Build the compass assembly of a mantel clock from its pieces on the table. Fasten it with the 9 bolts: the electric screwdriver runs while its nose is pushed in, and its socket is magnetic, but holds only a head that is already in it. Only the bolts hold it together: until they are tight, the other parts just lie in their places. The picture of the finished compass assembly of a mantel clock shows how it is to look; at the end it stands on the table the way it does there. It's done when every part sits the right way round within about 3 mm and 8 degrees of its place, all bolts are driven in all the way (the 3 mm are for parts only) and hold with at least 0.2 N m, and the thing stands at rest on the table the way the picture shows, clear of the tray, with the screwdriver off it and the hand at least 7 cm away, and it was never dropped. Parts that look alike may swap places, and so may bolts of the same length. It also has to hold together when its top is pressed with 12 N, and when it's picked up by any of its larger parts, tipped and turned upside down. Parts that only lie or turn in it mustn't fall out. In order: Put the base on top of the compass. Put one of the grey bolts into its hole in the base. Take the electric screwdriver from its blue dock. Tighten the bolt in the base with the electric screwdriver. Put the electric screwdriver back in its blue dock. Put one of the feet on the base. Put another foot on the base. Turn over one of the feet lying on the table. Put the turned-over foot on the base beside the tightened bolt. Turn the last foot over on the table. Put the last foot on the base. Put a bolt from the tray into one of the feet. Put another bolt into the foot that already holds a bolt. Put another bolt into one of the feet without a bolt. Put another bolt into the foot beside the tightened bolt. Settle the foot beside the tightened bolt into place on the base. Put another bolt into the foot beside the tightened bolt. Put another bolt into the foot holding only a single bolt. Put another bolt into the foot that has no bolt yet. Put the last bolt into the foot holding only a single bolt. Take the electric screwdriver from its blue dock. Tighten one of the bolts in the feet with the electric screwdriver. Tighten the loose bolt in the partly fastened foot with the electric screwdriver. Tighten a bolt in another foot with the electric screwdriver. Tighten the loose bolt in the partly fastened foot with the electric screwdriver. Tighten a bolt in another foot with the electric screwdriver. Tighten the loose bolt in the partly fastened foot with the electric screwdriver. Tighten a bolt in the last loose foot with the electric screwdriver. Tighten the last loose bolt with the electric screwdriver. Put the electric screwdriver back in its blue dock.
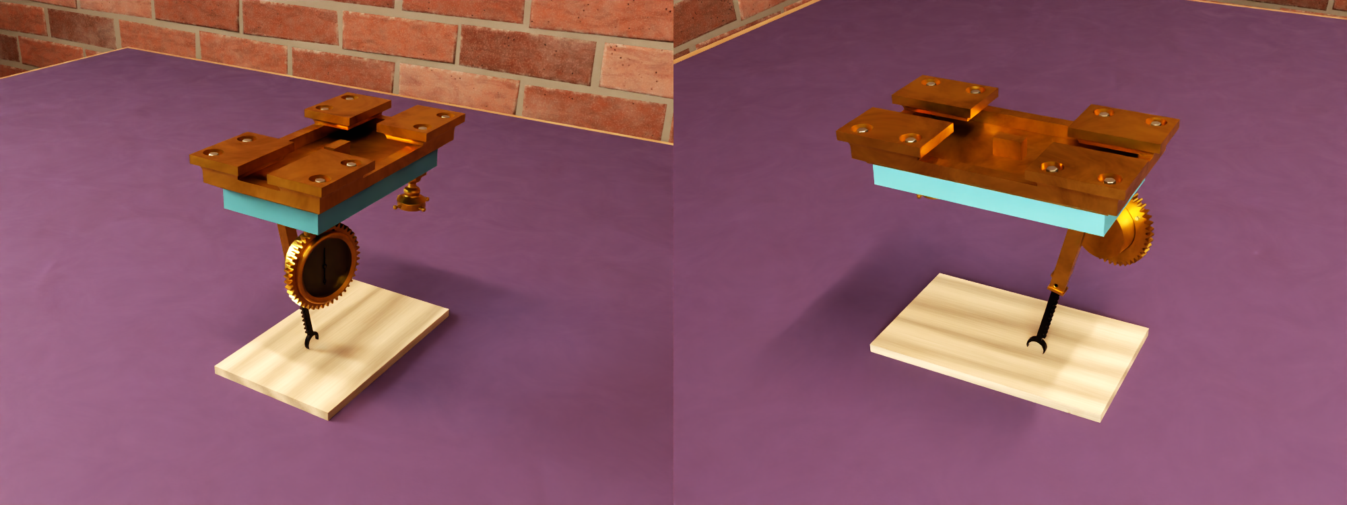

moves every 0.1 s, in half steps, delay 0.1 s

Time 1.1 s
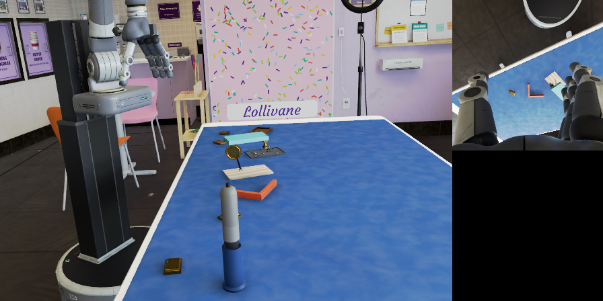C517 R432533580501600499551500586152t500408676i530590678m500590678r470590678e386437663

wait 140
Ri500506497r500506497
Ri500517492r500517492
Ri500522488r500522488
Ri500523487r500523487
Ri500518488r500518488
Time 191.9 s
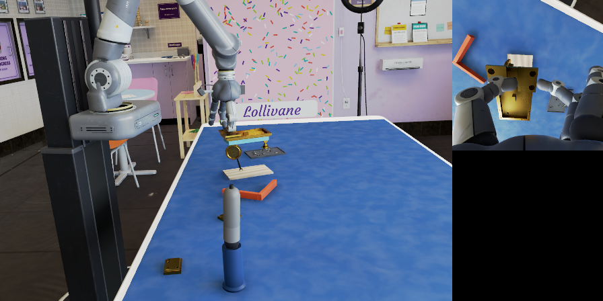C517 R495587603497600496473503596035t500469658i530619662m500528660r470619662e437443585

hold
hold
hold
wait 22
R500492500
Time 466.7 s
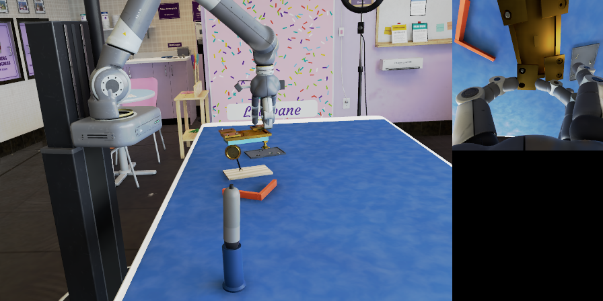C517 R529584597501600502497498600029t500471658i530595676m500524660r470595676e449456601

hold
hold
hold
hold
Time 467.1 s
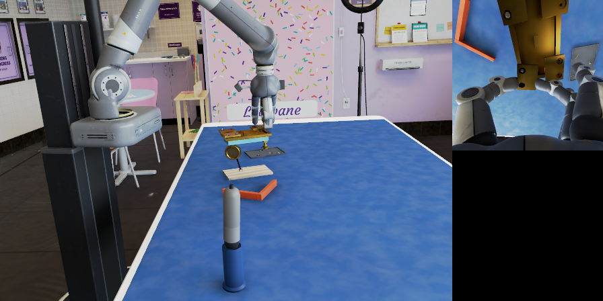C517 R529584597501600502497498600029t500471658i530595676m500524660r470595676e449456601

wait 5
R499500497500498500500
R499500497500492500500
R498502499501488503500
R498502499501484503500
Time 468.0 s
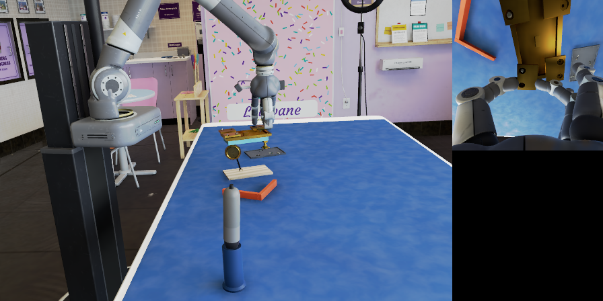C517 R529584596500600502493498600029t500471658i530595676m500524660r470595676e450456600

R499502497501482503500
R499502497501484503500
R498504499499486502500
R498504499499488502500
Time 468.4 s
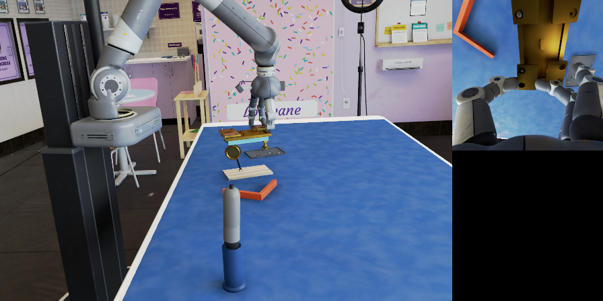C517 R528585596498600502481497598029t500471658i530595676m500524660r470595676e451457599

R498502499499492502500
hold
hold
hold
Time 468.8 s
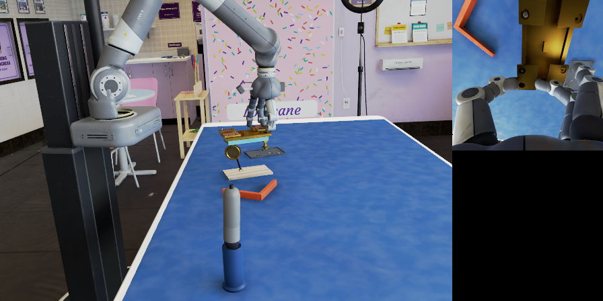C517 R528585596497600502476498597029t500471658i530595676m500524660r470595676e452457599

hold
hold
hold
hold
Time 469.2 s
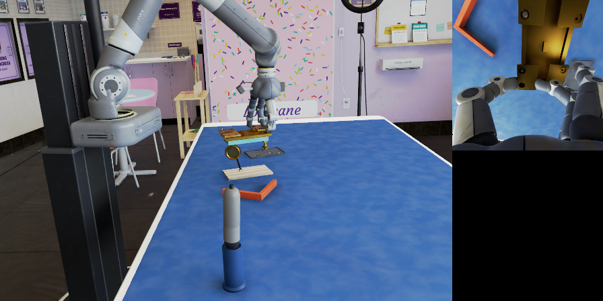C517 R528585596497600502476498597029t500471658i530595676m500524660r470595676e452457599

hold
hold
hold
hold
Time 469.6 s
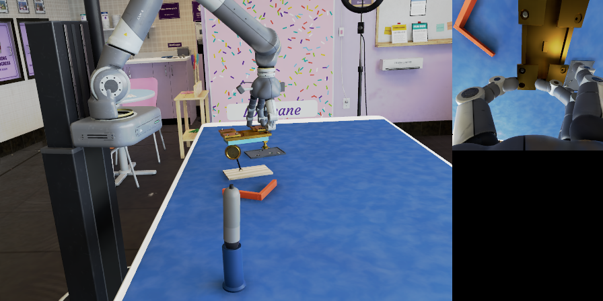C517 R528585596497600502476498597029t500471658i530595676m500524660r470595676e452457599

hold
R499500502502498501500
R501502503
R501504503502500501500
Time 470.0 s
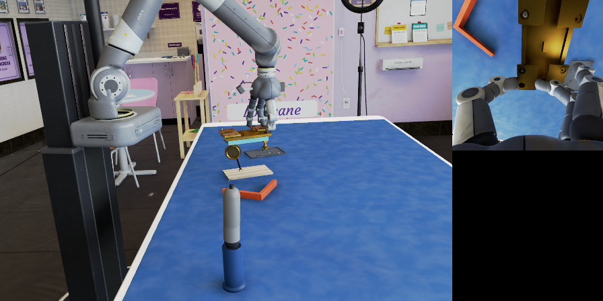C517 R528586596497600502475497597029t500471658i530595676m500524660r470595676e452457599

R499504502
R500504500
R500504500
Rt500508497
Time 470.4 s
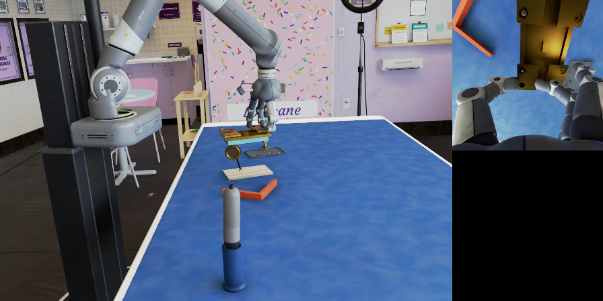C517 R528587596497600503475496597029t500471658i530595676m500524660r470595676e453458599

R500502500
R498504499
R498504499t500507497m500489495
R499504502
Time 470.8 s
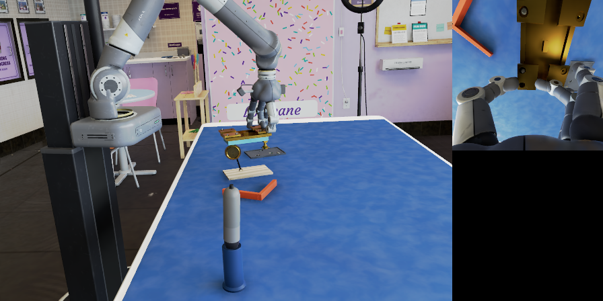C517 R528587596497600503475496597029t500472658i530595676m500524660r470595676e453458599

R499504502
hold
hold
hold
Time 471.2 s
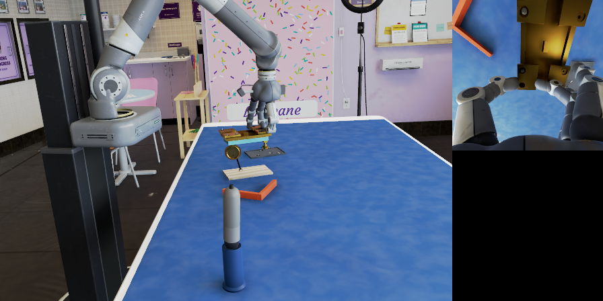C517 R528588596497600503475497597029t500472658i530595676m500524660r470595676e453458599

hold
hold
hold
hold
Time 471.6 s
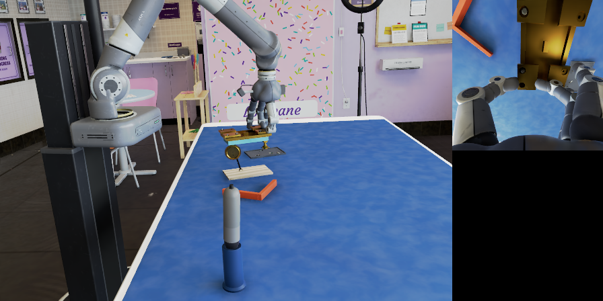C517 R528588596497600503475497597029t500472658i530595676m500524660r470595676e453458599

R497506501
hold
hold
hold
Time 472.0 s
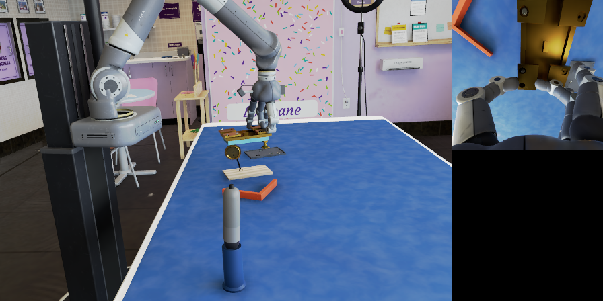C517 R528588596497600503475497597029t500472658i530595676m500524660r470595676e453458599

hold
hold
hold
hold
hold
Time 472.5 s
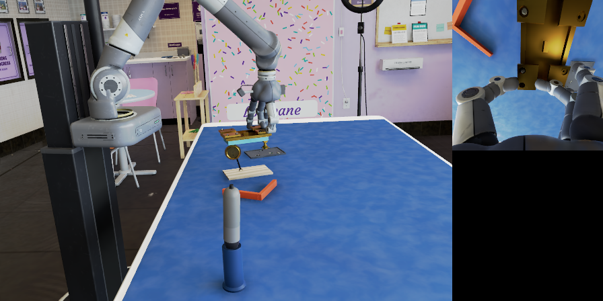C517 R528588596497600503475497597029t500472658i530595676m500524660r470595676e453458599

hold
hold
hold
hold
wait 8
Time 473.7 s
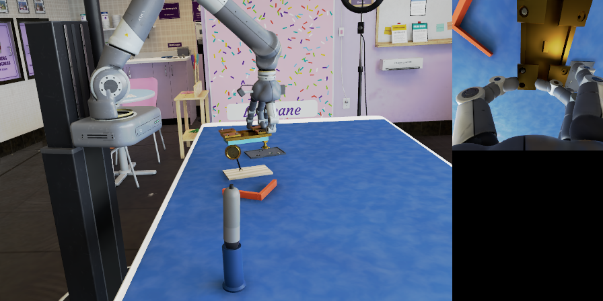C517 R528588596497600503475497597029t500472658i530595676m500524660r470595676e453458599

hold
hold
hold
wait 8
R499506502502500501500t500504499m500494498
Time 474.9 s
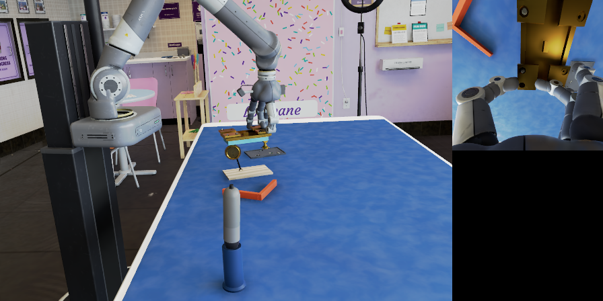C517 R528588596497600503475497597029t500472658i530595676m500524660r470595676e453458599

R499504502504500502500t500499500m500499500
R500502500506500501500t500498500m500502500
R500500500510500502500t500497500m500503500
R498498499508500502500t500497500m500504500
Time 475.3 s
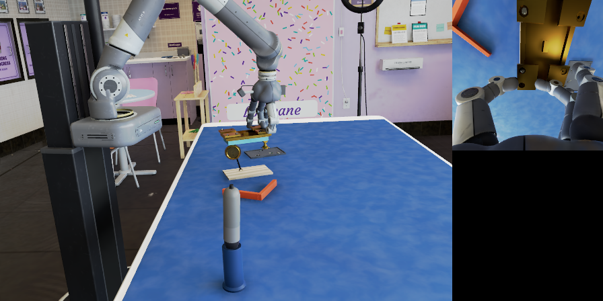C517 R528587597496600507475492596032t500470658i530595676m500525660r470595676e454458597

hold
R500498500t500499500i500511494m500502500r500511494
Rt500501500i500519489r500517491
Ri500520488r500519489
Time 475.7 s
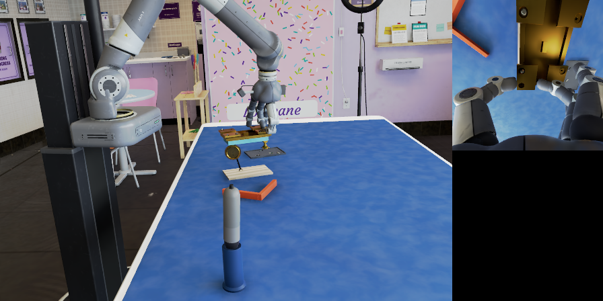C517 R528587596495600509475491596036t500468658i530603672m500528660r470603672e454458597

Ri500518488r500516489
Ri500511492r500512491
Ri500509493r500510492
Rr500507494
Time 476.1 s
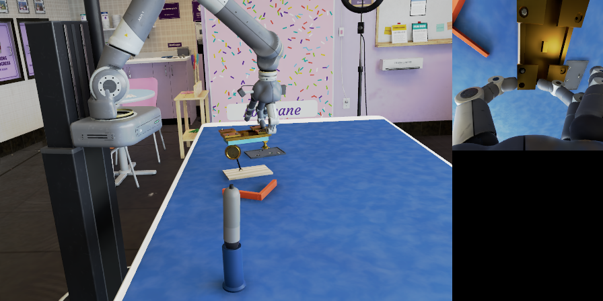C517 R528587596495600509475490596035t500469658i530621660m500528660r470621660e454458597

hold
hold
Rr500503497
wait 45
R500496500
R500486500
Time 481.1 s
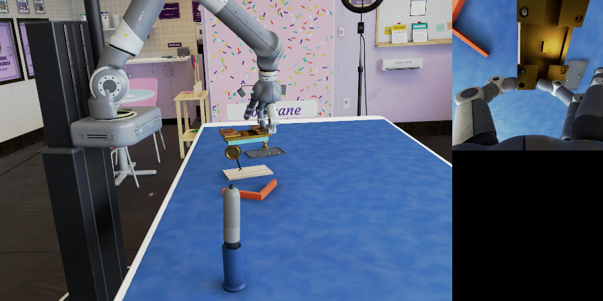C517 R528587596495600509475491596035t500469658i530624657m500528660r470622659e454458596

R500468500
R497448501
R501438503500502500500t500501500m500499500
R506436505
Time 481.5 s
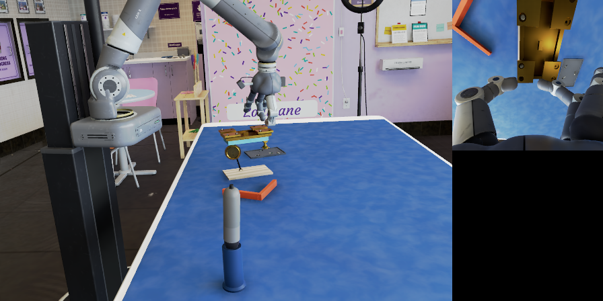C517 R528577597496600509476491597035t500470658i530624657m500528660r470622659e449455595

R519462516499508502500m500497499r500502498
R535500530497518501500t500506498i500497503m500490496r500499500e524516524
R550534543497524501500t500510496i500493506m500484493r500496504
R560552550496528498500t500514494i500493506m500479490r500494505
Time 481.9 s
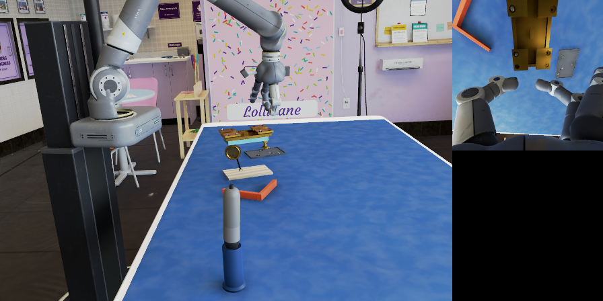C517 R535575603496600508487492599022t500474657i530622659m500520657r470619662e452457599

R561558553497532496500t500510496i500492506m500487494r500492506
R553558556497532496500t500511497i500492506m500489496r500492506
R541556559497532496500t500507499i500492506m500496501r500492506
R528556562496532498500t500509498i500492505m500492499e528542553
